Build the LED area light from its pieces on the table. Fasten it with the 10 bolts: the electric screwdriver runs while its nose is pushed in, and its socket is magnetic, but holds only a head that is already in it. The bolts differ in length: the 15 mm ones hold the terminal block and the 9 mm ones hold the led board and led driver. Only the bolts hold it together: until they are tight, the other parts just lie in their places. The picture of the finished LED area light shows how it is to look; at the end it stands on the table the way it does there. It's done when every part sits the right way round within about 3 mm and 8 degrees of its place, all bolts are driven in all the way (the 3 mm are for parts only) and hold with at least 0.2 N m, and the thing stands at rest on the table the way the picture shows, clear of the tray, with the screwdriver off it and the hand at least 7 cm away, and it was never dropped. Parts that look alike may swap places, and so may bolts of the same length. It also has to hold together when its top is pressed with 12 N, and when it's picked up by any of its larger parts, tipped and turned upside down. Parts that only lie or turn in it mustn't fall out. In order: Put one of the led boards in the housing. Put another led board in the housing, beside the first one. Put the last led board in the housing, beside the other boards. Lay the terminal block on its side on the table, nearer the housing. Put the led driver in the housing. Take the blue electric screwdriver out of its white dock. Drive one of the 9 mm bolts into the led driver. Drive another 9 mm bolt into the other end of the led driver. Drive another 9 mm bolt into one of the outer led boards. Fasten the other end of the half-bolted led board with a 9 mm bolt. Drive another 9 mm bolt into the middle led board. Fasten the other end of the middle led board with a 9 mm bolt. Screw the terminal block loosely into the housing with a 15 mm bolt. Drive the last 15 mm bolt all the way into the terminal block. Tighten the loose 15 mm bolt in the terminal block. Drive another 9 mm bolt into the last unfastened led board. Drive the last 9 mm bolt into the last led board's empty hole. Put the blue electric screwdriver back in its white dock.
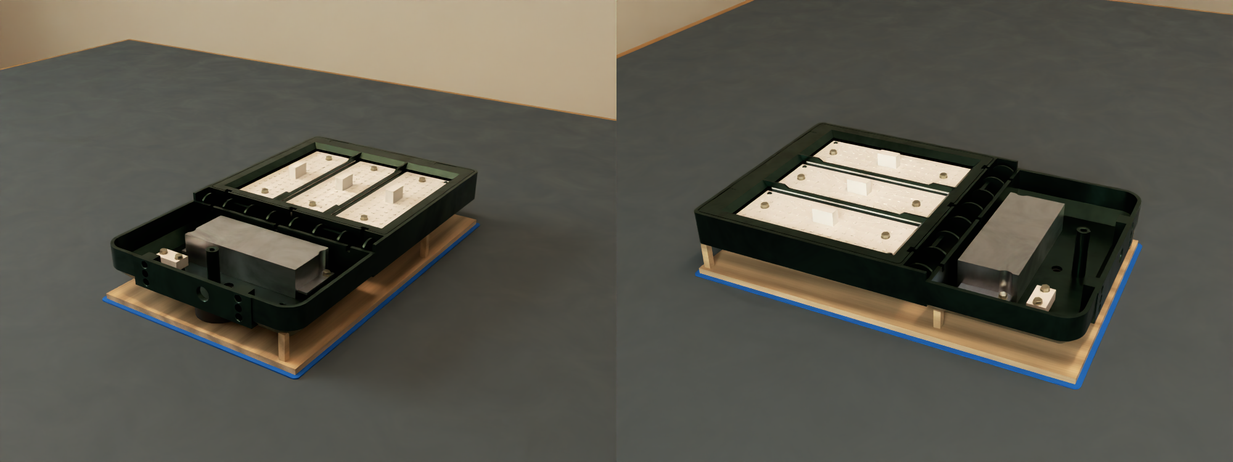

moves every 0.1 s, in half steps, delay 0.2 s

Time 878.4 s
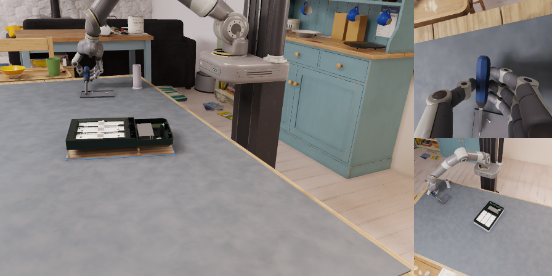C522 R364605697472592529593519530021t500476676i530520678m500520678r470520677e446486629

R502498485
R502498487
R503498489
R503498491
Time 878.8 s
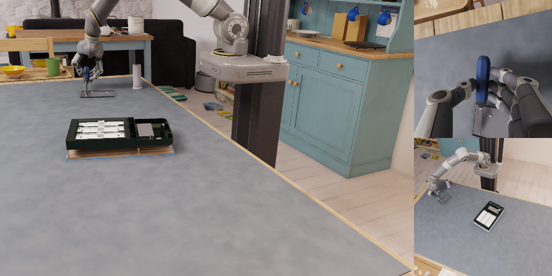C522 R365605693472592529593519530021t500476676i530520678m500520678r470520677e447486627

R503500491
hold
hold
hold
